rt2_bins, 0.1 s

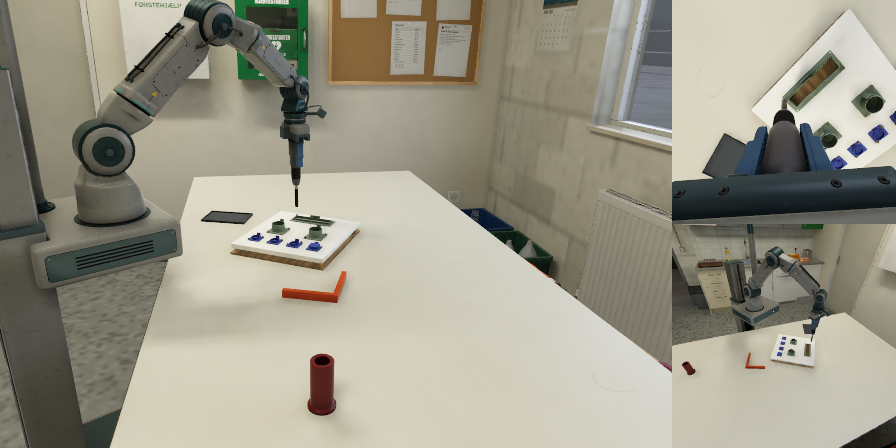R 632 68 213, 2 0 -100, -18 -98 0, 34. Base. Camera -253 -1186 569, 60 72 -34, 77 -64 2

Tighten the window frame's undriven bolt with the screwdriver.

0 128 128 123 128 128 128 254 128 128 128
